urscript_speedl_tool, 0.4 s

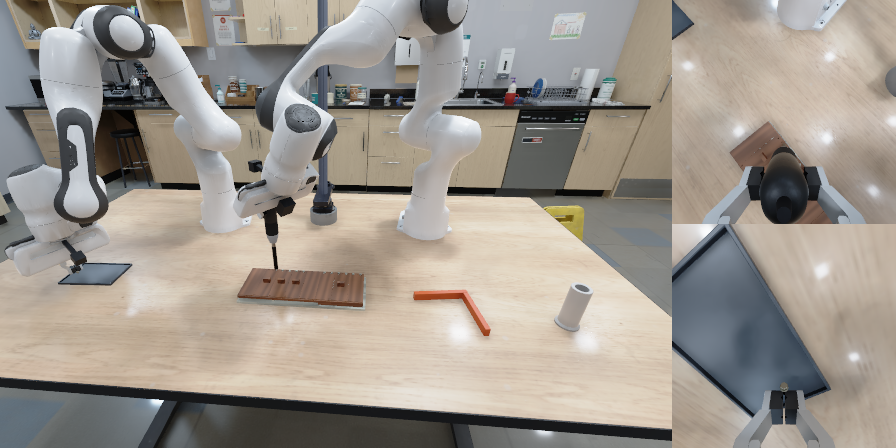R -728 501 716, 1 100 1, -56 2 -83, 2. L -167 329 709, -38 85 38, 71 0 70, 33. Camera 532, -1 46 89, 100 1 0

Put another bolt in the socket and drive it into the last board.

speedl(in_tool([0.167, -0.089, -0.025, 0.34, 0.16, -0.25]), a=5) # right
rq_move(255) # right
speedl(in_tool([0.000, 0.000, 0.000, 0.00, 0.00, 0.00]), a=5) # left
rq_move(251) # left
